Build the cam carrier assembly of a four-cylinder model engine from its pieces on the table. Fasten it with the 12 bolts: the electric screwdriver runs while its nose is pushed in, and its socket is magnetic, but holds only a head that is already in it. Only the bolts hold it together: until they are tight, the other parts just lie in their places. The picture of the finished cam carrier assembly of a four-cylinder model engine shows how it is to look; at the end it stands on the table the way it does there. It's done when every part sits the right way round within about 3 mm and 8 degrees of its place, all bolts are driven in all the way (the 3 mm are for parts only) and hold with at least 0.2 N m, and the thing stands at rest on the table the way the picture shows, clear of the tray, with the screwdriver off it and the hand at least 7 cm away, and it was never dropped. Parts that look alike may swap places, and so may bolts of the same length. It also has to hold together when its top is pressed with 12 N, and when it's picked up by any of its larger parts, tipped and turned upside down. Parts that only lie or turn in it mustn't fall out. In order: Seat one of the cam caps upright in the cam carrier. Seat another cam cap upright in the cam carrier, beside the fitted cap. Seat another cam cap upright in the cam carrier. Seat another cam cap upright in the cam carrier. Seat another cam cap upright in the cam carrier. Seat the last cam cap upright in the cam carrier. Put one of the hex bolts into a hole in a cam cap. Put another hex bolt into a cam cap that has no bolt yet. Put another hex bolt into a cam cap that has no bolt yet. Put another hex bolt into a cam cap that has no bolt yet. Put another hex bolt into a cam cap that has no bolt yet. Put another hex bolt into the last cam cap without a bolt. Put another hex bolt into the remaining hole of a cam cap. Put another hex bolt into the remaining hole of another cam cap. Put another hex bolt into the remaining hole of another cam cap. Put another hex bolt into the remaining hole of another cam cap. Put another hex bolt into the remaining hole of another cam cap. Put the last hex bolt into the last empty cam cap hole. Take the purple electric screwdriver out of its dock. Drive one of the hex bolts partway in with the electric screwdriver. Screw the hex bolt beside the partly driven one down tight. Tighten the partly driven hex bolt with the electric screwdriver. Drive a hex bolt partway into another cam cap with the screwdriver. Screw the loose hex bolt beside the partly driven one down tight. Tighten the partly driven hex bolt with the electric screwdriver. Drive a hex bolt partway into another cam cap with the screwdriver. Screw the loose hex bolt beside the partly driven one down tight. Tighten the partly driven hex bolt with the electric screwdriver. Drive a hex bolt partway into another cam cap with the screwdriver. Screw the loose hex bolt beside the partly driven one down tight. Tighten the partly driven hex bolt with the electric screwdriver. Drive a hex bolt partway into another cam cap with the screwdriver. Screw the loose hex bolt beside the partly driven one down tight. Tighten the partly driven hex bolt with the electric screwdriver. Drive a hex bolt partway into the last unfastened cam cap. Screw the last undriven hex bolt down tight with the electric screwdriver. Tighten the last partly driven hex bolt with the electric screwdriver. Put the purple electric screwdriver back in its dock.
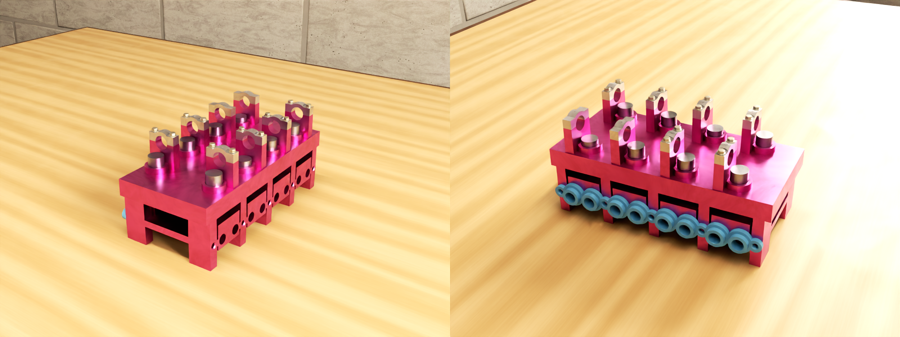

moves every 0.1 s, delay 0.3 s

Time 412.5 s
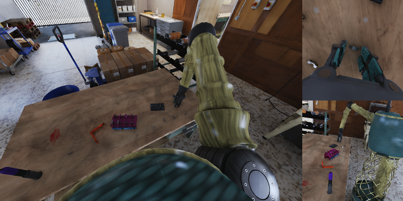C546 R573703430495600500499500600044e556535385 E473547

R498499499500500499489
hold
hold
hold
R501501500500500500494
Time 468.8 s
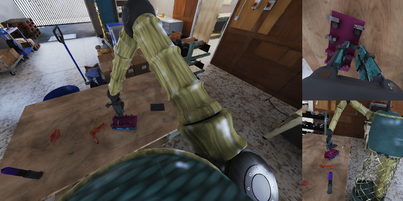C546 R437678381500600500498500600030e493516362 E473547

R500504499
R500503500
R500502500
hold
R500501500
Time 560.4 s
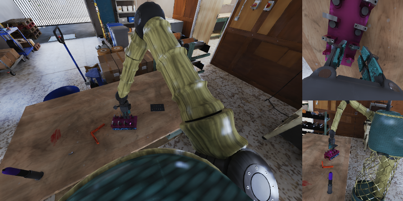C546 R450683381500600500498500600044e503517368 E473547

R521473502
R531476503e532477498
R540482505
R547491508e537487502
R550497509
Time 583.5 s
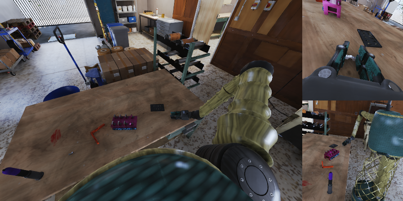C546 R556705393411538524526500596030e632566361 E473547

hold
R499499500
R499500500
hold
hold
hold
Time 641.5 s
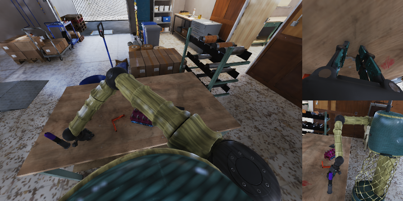C546 R374703342492593536420473553030e462572357 E473547

R500493499
R500493499
R500494499
R500494499
R500494500
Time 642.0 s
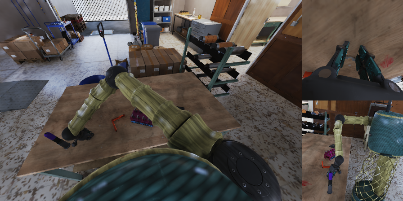C546 R374701342492593536419473552030e463570357 E473547

R499494500
R499495500
R500495500
R500495500
hold
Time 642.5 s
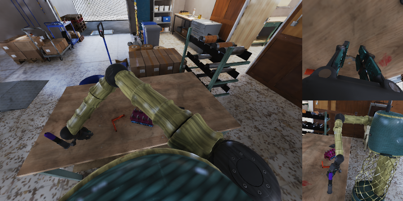C546 R373698342492593536419473552030e463568357 E473547

R500499500
R501500501
hold
hold
hold
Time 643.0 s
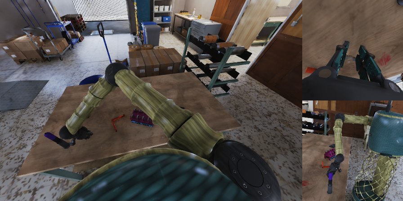C546 R374697342492593536419473552030e463567358 E473547

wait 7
R499499499
hold
R500500500
hold
R500500500
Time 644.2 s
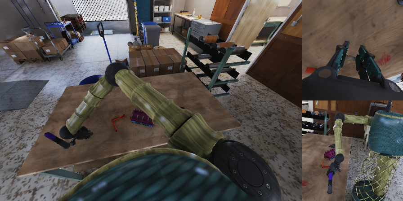C546 R373696342492593536419473552030e463566357 E473547

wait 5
R501500500
hold
R500500500
hold
hold
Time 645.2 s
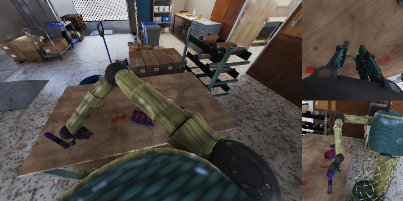C546 R374697342492593536419473552030e463566358 E473547

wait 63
R500498500
R500497500501501501500
R499497500502505504500
R500499501503509508500
R499500502504513512500
R498501502505517516500
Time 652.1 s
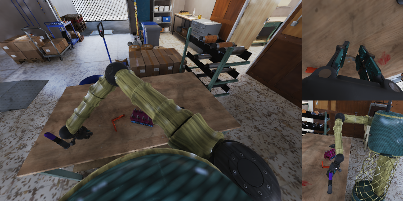C546 R373696342492592537421471553030e463566357 E473547

R498502502505520521500e504510504
R499503502505522525500
R499503503503522528500
R499502503502521530500
R502503502499520531500
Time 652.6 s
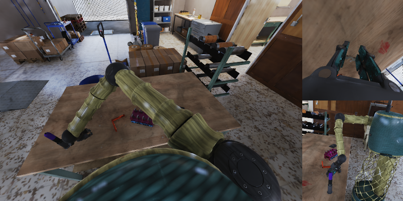C546 R373695343479585549451448570030e465568359 E473547

R504503503497519532500
R505503504494516532500e532542519
R505503503492514532500
R506503503491512530500
R506504502491509527500
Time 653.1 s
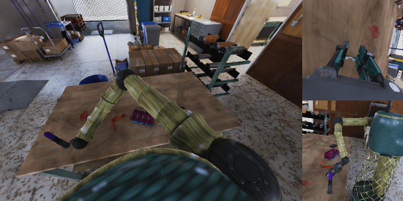C546 R373697345457568560513439578030e476585367 E473547

R506501504491507524500
R506500504491505522500
R506500503491504519500
R505499502492502516500
R504500502493502514500
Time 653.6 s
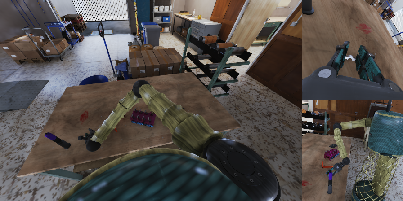C546 R376699346438552559552471580030e494606374 E473547

R504501502495501512500
R502503501498501509500
R502506500499500507500
R501506500
R501505500500500502500
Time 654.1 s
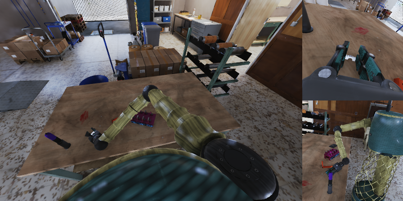C546 R378699347428541556560496580030e505617375 E473547

R499503499
hold
hold
hold
hold
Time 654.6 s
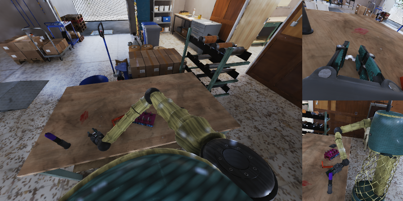C546 R378702347426537556560500580030e506620374 E473547

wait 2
R500500500
R500502500
R501503500
R501503500
R500502500
hold
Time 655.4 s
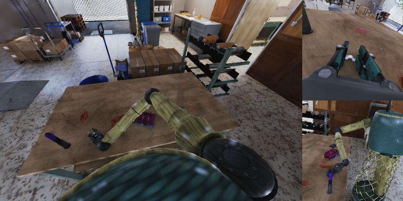C546 R379703347426538556560500580030e506620374 E473547

R500501500
R501502500
hold
R500500500
hold
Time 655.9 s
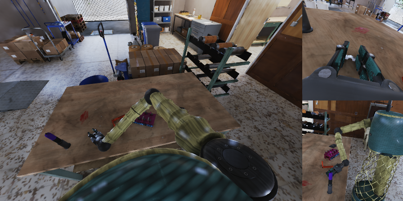C546 R379704347426537556560500580030e506621374 E473547

hold
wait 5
R500500500500500500514
hold
hold
hold
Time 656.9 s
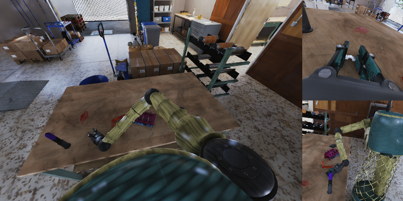C546 R379704347426538556560500580030e506621374 E473547

hold
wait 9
R500499500499500499500
R500499500498500497500
R500499500495500495500
R500498499492500490500
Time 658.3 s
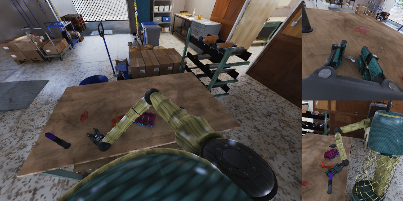C546 R379703347426538556560500580044e507621374 E473547

R501497500488501484500
R501497500484501479500e498478507
R500497499481500475500e503492504
R501499499480500474500e503503500
R501500499480500474500e498510496
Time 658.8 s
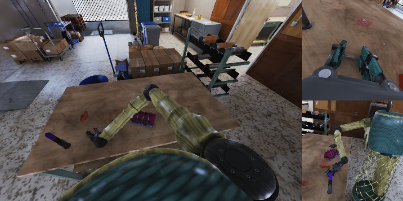C546 R379703348438562548561500579044e505611377 E473547

R501503499480500474500e491511493
R502505498479500474500
R503505497481500476500
R503506497485500480500e474493490
R502506497489500485500
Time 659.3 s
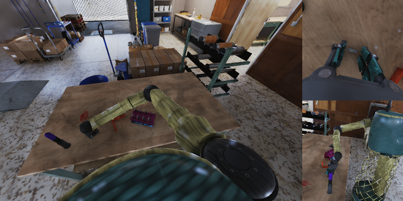C546 R380704347481597514561500579044e502614375 E473547

R501504499493500491500
R502504500496500496500
R501502501499500498500
R500501500500500499489
hold
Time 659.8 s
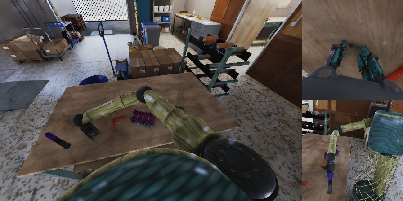C546 R381706346500600499561501579044e494613371 E473547

hold
hold
R500500500500500500494
R500500500
hold
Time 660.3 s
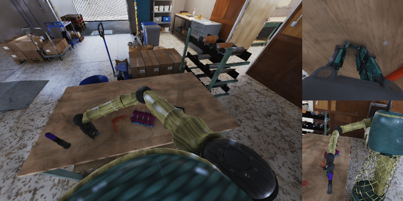C546 R381707346501600499561500579033e493614371 E473547

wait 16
R500499500
R500496500
R501492500502499501500
R503486500504497503500
R507479501507495506500
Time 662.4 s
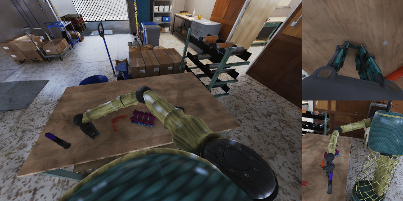C546 R381706346501600499561500579030e493613371 E473547

R511472503511491509500
R515466505515487512500
R518462505519484515500
R519462505520482516500e537472520
R519463506519480516500
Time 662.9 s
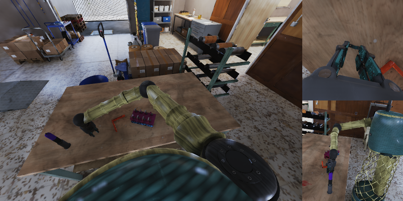C546 R385694347486598516550493586030e501602378 E473547

R519468507518480514500
R519471509517480513500
R521477509516480511500
R524484511515480509500
R528491513515479508500
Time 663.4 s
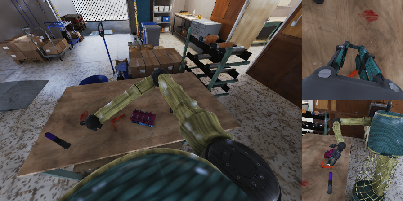C546 R396674350451579536522472593030e522588387 E473547

R530497515515479507500
R532500516515479506500
R534502517515478505500
R536502517514477504500
R538502518515476503500
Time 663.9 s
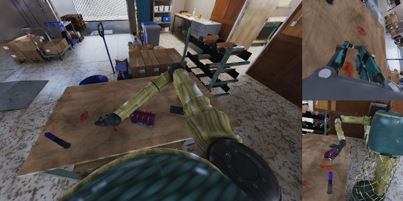C546 R411670357427561532493447585030e549584391 E473547

R539501519516474502500
R540500520517471501500
R540498521517470499500
R541498522518469498500
R541497522519468496500
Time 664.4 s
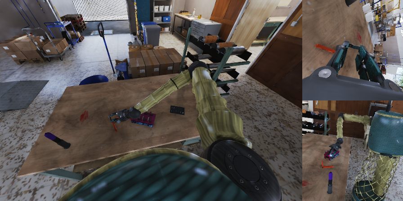C546 R431670366414550510463425554030e580579387 E473547

R541497522519467494500
R542496522519467492500
R543495520519468490500
R543495518519469489500
R542495517519470487500
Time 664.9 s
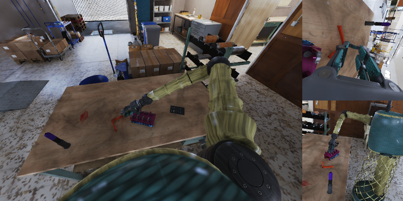C546 R454668377422558479441419497030e599568381 E473547

R541495516519471486500e493459497
R540495514519472484500
R539497512520473483500e483455497
R538500511520475482500
R535505509520476482500
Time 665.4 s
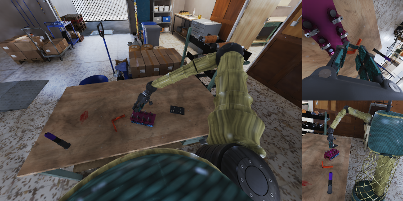C546 R477666385452582469444444439030e599549379 E473547

R529511508520478482500e459458501
R523518506518481484500
R515521504515485487500
R509519501511489491500
R504513500507494494500
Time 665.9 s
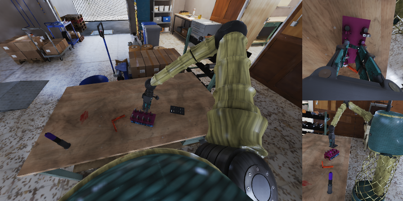C546 R495671389490599489466486407030e584529378 E473547

R501507500
R500503500501499499500
hold
hold
hold
